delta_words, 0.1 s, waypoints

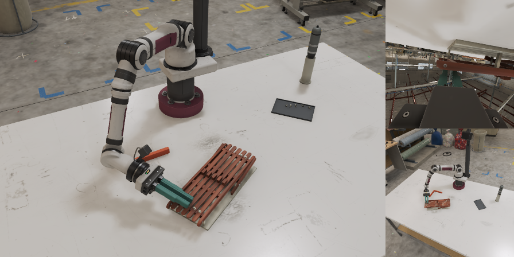R -15 763 637, 85 22 -48, 48 5 88, 10. Camera 827, 0 63 78, 100 0 0

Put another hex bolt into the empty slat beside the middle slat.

R right 10 up 12 away 10 tipaway 0
